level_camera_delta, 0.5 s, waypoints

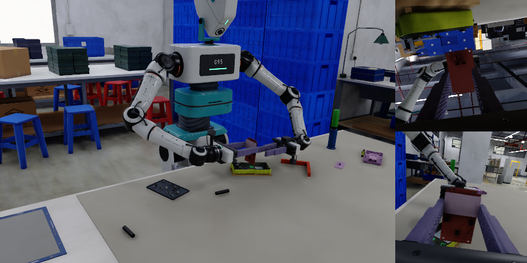R 231 494 1340, 84 4 54, 54 1 -84, 61. L 300 530 1388, -83 -2 -56, 56 1 -83, 40. Base. Camera 1401, 1 31 95, 100 -3 0

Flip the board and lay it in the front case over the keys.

R521497513502497496497 L500500500500500500500 B500500500
